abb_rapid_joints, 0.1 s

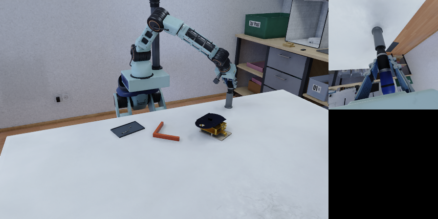R joints 1 49 46 91 14 53 -101, 387 430 147, -41 57 -71, -81 -58 0, 34. Torso joints 278. Base. Camera 1581 -430 663, -85 32 -43, 35 93 -1
MoveAbsJ [1.1,48.8,46.4,91.4,14.4,52.6,-100.6], vmax, fine, tool0;
g_MoveTo 34.1;
Set_torso [277.9];
Set_base [0.0,0.0,0.0];

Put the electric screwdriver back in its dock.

MoveAbsJ [1.2,49.2,46.4,91.7,14.3,52.2,-101.0], vmax, fine, tool0;
g_MoveTo 20.5;
Set_base [0.0,0.1,0.0];
